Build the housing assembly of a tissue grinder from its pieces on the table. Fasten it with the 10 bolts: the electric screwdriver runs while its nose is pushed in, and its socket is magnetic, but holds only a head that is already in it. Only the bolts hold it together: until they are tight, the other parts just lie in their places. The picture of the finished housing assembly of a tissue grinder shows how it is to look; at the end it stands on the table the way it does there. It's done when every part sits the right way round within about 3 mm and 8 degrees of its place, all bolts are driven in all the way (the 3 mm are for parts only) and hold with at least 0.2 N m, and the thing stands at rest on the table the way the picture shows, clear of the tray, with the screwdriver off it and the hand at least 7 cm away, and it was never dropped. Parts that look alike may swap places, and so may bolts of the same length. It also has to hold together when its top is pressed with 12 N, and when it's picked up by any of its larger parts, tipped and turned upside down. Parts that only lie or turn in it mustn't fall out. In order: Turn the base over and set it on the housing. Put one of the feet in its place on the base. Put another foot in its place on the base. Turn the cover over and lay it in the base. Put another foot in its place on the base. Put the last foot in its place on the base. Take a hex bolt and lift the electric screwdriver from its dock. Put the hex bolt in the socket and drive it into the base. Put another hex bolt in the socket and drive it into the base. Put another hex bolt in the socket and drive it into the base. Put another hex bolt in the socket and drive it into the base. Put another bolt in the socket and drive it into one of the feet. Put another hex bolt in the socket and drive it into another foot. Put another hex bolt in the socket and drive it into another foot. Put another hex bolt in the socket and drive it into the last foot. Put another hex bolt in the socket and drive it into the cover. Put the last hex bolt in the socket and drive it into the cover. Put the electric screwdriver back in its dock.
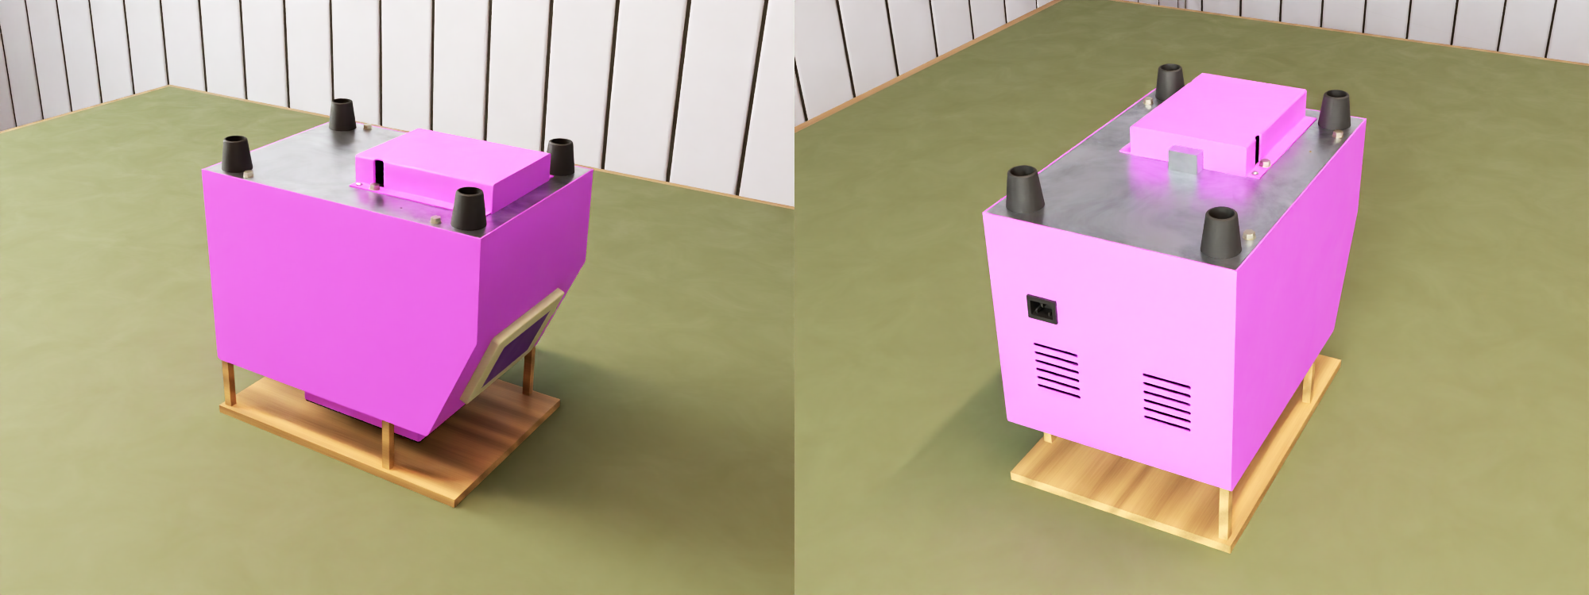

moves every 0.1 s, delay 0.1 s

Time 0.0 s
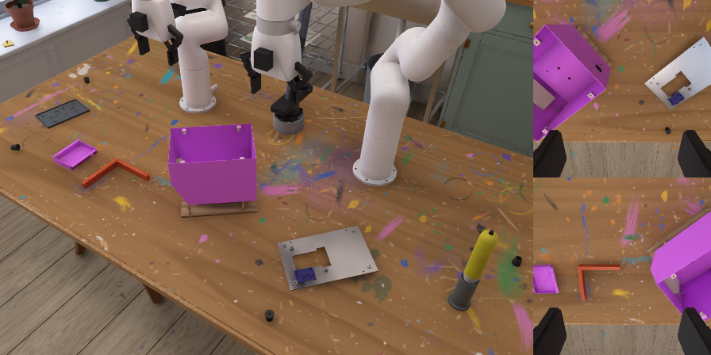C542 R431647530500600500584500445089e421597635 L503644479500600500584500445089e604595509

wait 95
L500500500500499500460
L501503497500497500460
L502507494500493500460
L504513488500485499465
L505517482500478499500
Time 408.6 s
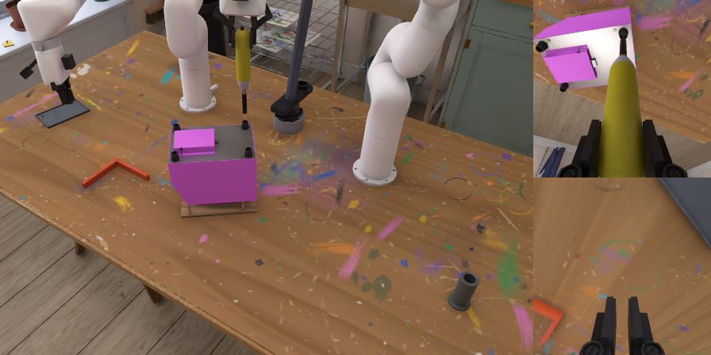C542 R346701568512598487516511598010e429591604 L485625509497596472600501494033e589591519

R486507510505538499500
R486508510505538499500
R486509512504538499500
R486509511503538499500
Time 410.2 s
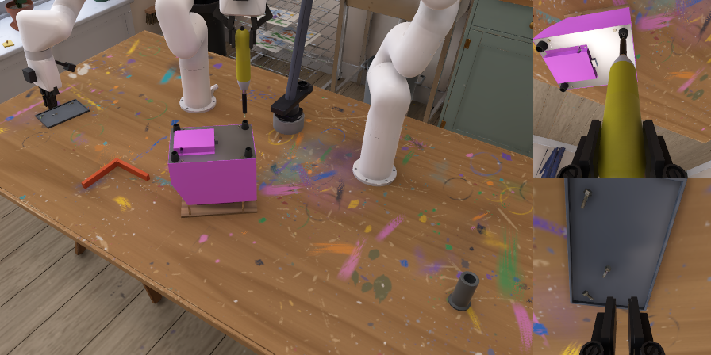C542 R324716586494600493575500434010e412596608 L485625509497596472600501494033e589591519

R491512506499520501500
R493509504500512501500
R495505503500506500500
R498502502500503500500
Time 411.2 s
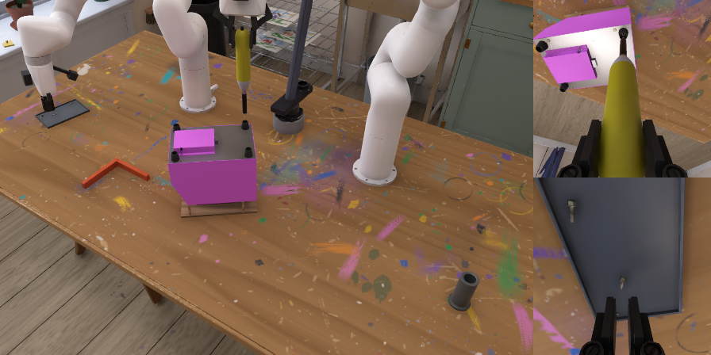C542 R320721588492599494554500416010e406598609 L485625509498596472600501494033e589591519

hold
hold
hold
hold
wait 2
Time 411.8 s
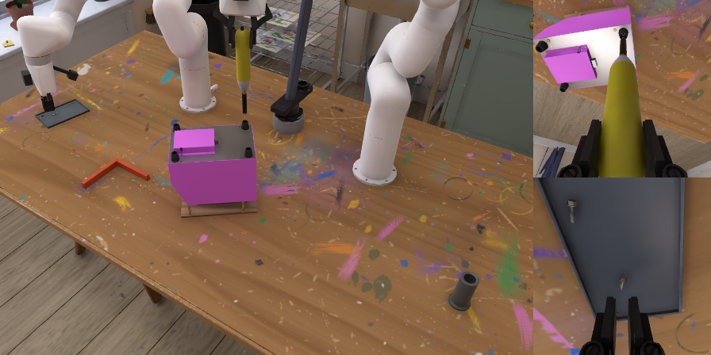C542 R320721588492599494554500416010e407598609 L485625509498596472600501494033e589591518

hold
hold
hold
hold
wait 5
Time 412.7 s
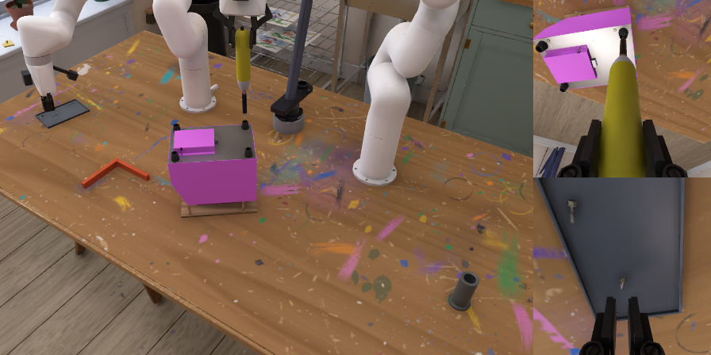C542 R320721588492599494554500416010e407598609 L485625509498596472600501494033e589591519

hold
hold
hold
hold
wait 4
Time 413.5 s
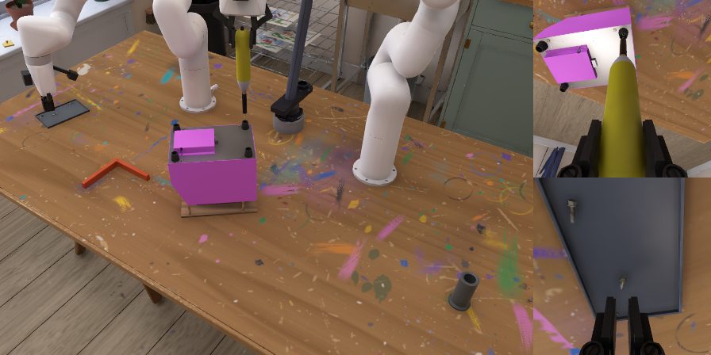C542 R320721588492599494554500416010e407598609 L485625509498596472600501494033e589591519

hold
hold
hold
hold
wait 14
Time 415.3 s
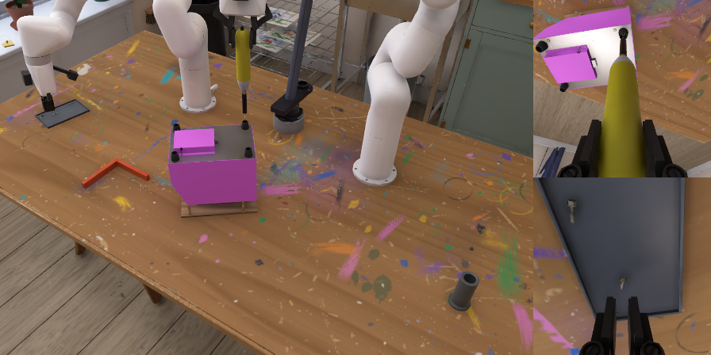C542 R320721588492599494554500416010e407598609 L485625509498596472600501494033e589591519

hold
hold
hold
hold
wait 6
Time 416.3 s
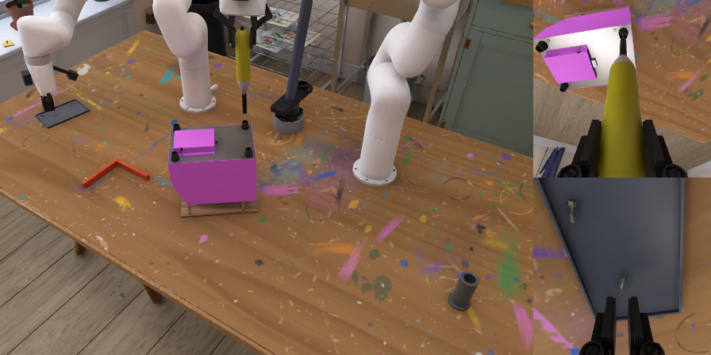C542 R320721588492599494554500416010e407598609 L485625509498596472600501494033e589591519

hold
hold
hold
hold
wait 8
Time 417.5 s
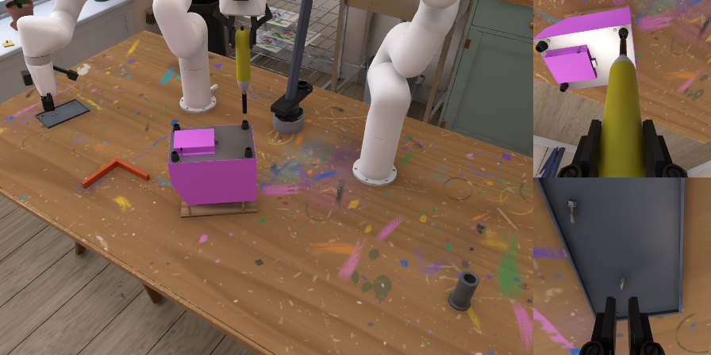C542 R320721588492599494554500416010e407598609 L485625509498596472600501494033e589591519

R500501500
R501503499 L500501500
R501505499 L500504499
R501509499500501500500 L499507499
R500511499500502500500 L499508498
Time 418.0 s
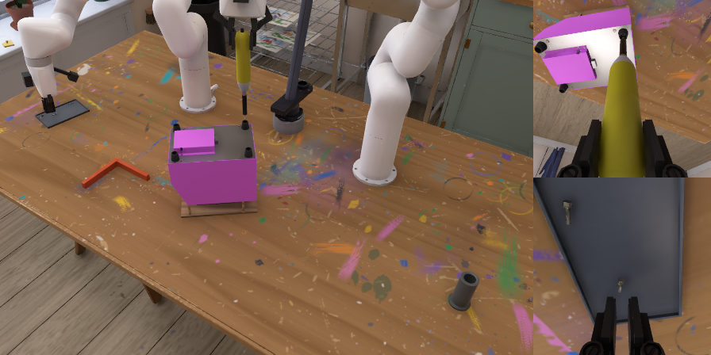C542 R321723588492599494554500416010e406598609 L485627508498596472600501494033e589591518

R500511499 L500508499
R498509500500501500500 L501508499
R498507501 L501506501
R500505500 L501505501
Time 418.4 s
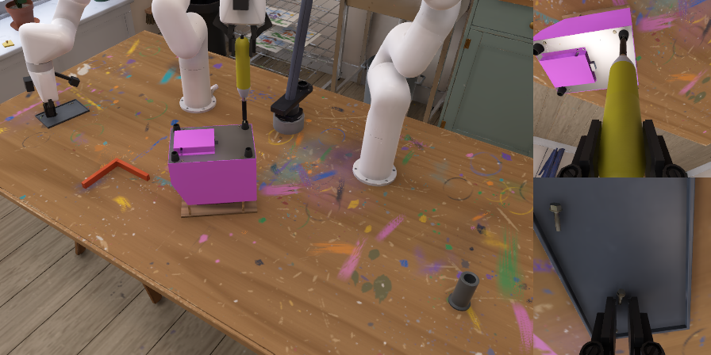C542 R320727588492600495553500415010e403600609 L485630508497596472600501494033e590591518

R500504500 L501503501
L500502501
hold
hold
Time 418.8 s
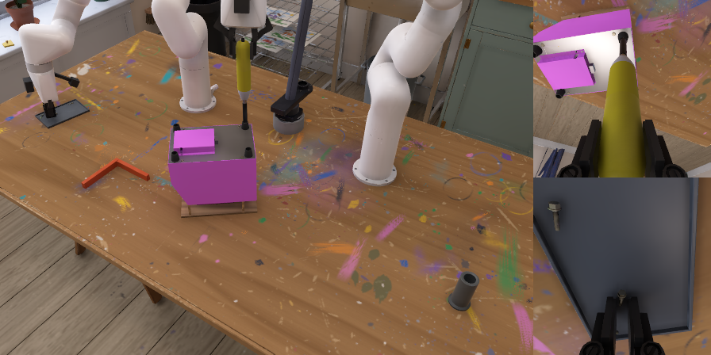C542 R320727588492600495553500415010e402600609 L485632508497596472600501494033e591591518

hold
R500504500499500500495
R500504500499500500495 L500499500
R500504500500500501495
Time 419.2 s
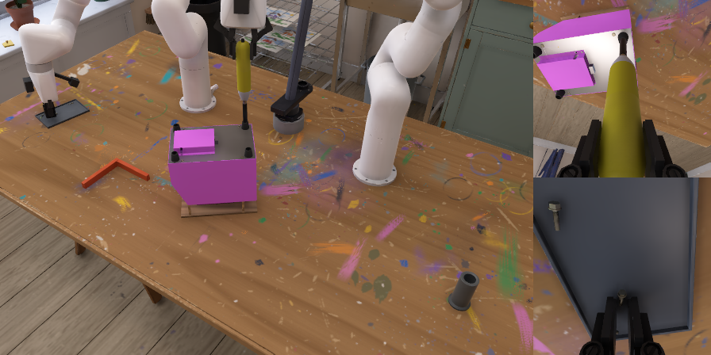C542 R320727588492600494552499415008e402601609 L485632508498596472600501494033e591591518

R502504498500500500495
hold
hold
hold
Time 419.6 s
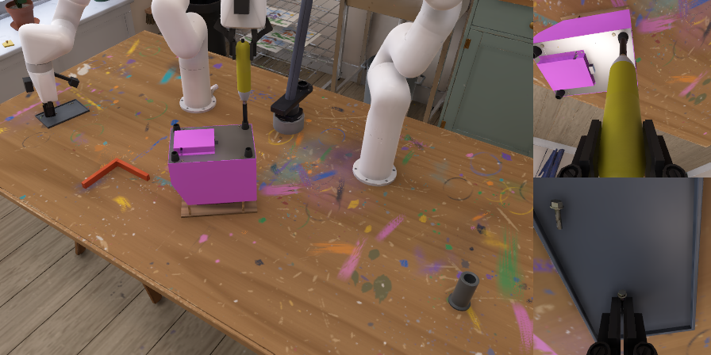C542 R320727588491599495552500415001e402601609 L485632508498596472600501494033e591591518

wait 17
R502502499 L500500501
R502500499 L500501501
R502496500 L500502501
R501491501500499500500 L501504500
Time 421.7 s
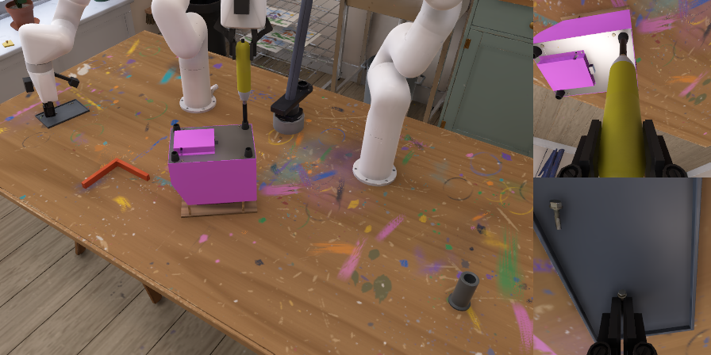C542 R320727588492600494552499415001e403600609 L485633509498596472600501494033e591591518

R500485500500496500500 L501505500
R501482497500492499500 L501505500
R504479494500485499500
R508478494499479499500 L500504500
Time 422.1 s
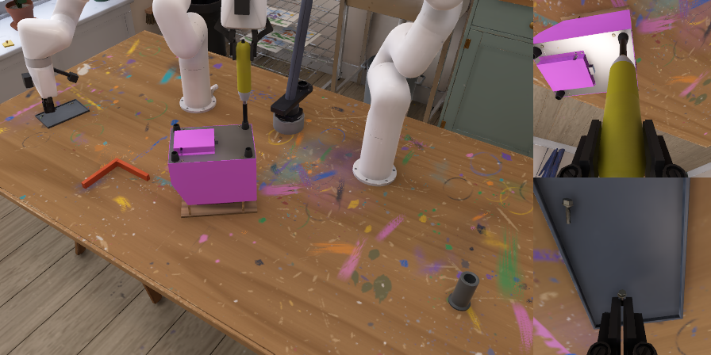C542 R320722588492600494557499418001e406599609 L485633509497596472600501494033e591591518

R512478492499471498500 L500501500
R514479490499466497500 L500498499
R515480487498462498500 L500496499
R516482486497462498500 L499496500
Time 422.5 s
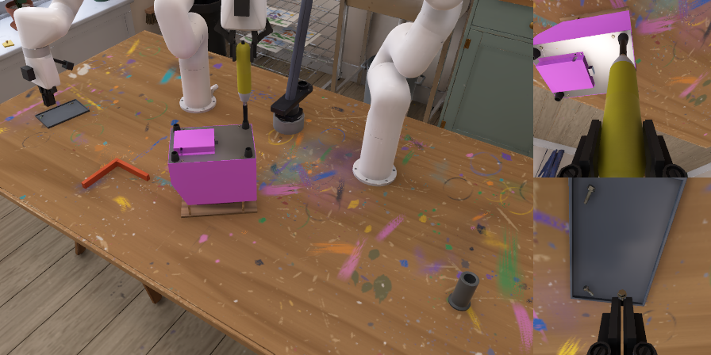C542 R326712584498600490587497451001e414595609 L485634509498596472600501494033e591591518

R518484486496461498500 L498497500
R519485485496460499500 L499500500
R520485486495460500500 L500500500
R521486484494462500500 L501501500
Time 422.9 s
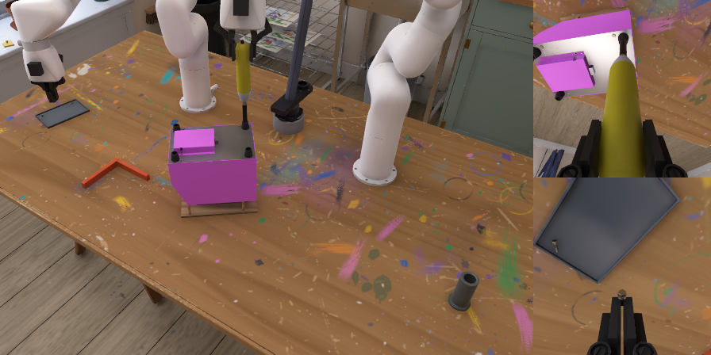C542 R332706579505599486600495499001e419593608 L485633508498596472600501494033e591591518

R522487483493462500500 L502500500
R522487482493461500500 L502500500
R521489484492462501500 L502499500
R519489485491462502500 L502500501
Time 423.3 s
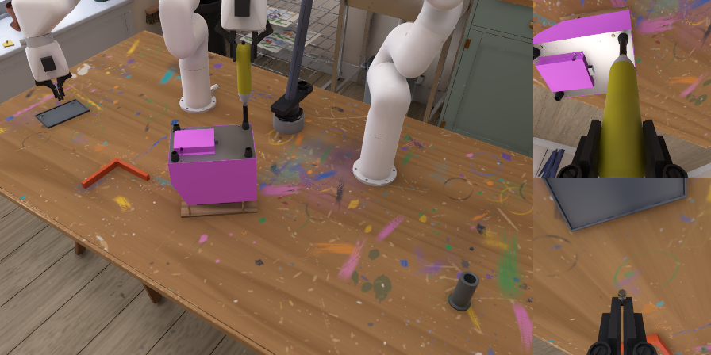C542 R341700572513598482585498552001e425592606 L485634508497596472600501494033e592591518

R519489485490462502500
R519489484490463502500 L502500500
R519489484489463502500
R520490483488463502500
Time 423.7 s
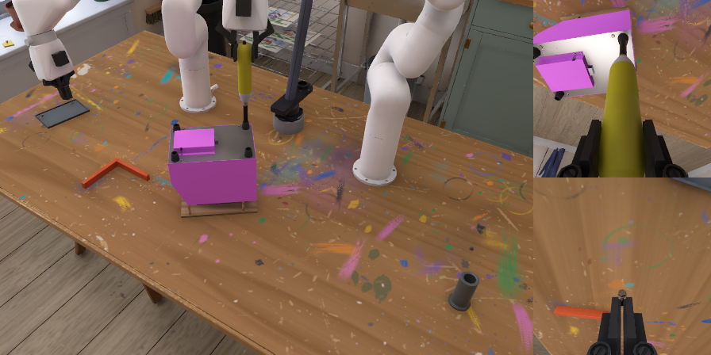C542 R349696565521595478545510589001e429591605 L486634509497596472600502494033e593592518

R521490483487463503500
R523490484487463504500
R522491485486465504500
R521491483485464505500e509500495
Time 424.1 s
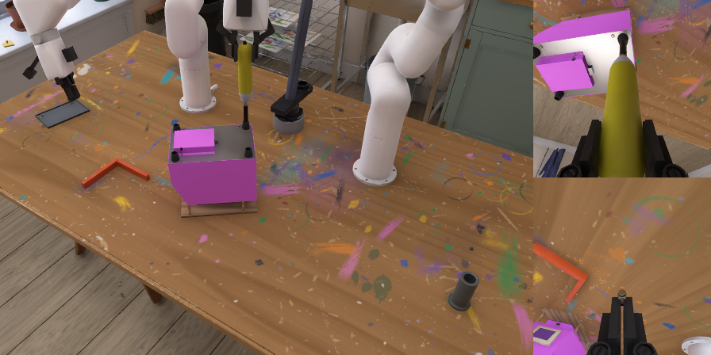C542 R358692559529592475495528596001e433591604 L486634508496596472600502494033e593592518

R520492484484464505500
R521491483483464505500
R522491483483466505500
R523490482482466506500
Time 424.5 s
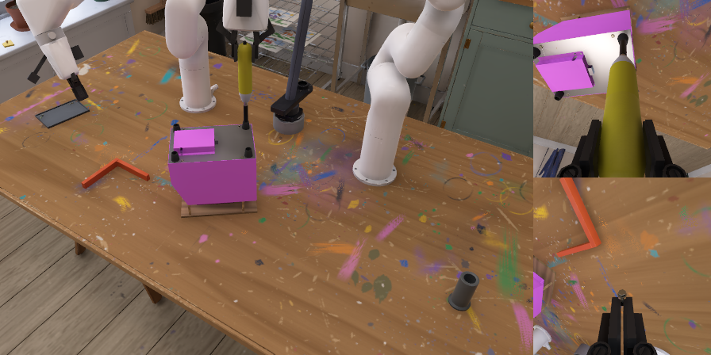C542 R366688552536589471447545572001e437590602 L486634508496596472600502494033e593592518

R522490482482466506500
R521490483481466506500
R521491484480467507500
R522492484480468507500
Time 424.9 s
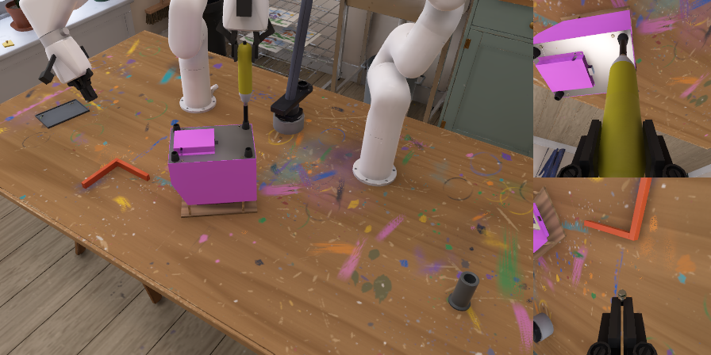C542 R376684544543584468418552525001e440590602 L486634508496596472600502494033e593592518

R523492483479468507500
R522491483478469508500
R522491484478469508500e508500498
R524491482477469508500
